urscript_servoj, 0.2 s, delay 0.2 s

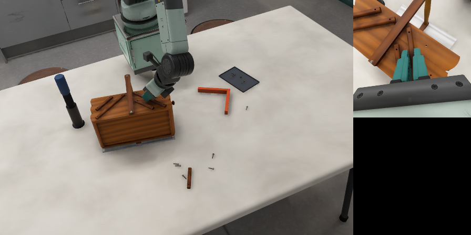R joints -2 47 -9 101 -18 64 -26, 382 -146 173, -51 -34 -79, -54 84 0, 11. Camera 1240 -337 920, -67 22 -70, 39 92 -8
servoj([-0.0350, 0.8261, -0.1601, 1.7564, -0.3176, 1.1170, -0.4592])
rq_move(226)

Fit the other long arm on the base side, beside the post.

rq_move(184)
